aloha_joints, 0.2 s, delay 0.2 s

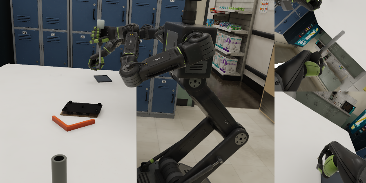R joints 43 84 -55 121 51 -53 65, 446 -355 87, 6 16 -98, 97 -22 3, 0, tips 18 40 106, 19 53 107, 7 45 64, -10 43 57, -22 42 52. L joints 63 -5 -65 111 -13 -95 -39, 498 -91 323, 92 40 -6, -38 91 16, 0, tips 35 -64 103, 20 -37 68, 6 -36 69, -9 -31 65, -22 -29 64. Torso joints 350. Base. Camera 553 1269 507, -22 -92 -31, -98 21 7
[1.094, -0.092, -1.127, 1.940, -0.220, -1.660, -0.673, 0.00, 0.035, -0.064, 0.103, 0.020, -0.037, 0.068, 0.006, -0.036, 0.069, -0.009, -0.031, 0.065, -0.022, -0.029, 0.064, 0.758, 1.460, -0.969, 2.115, 0.882, -0.919, 1.126, 0.00, 0.018, 0.040, 0.106, 0.019, 0.053, 0.107, 0.007, 0.045, 0.064, -0.010, 0.043, 0.057, -0.022, 0.042, 0.052, 0.350, 0.000, 0.000, 0.000]

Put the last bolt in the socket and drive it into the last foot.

[1.094, -0.095, -1.123, 1.939, -0.215, -1.663, -0.674, 0.00, 0.035, -0.064, 0.102, 0.020, -0.044, 0.058, 0.006, -0.045, 0.057, -0.010, -0.043, 0.051, -0.022, -0.041, 0.048, 0.798, 1.440, -0.945, 2.098, 1.101, -0.860, 0.829, 0.00, 0.018, 0.043, 0.105, 0.020, 0.049, 0.104, 0.007, 0.045, 0.065, -0.010, 0.042, 0.058, -0.021, 0.041, 0.052, 0.350, 0.000, 0.000, 0.000]
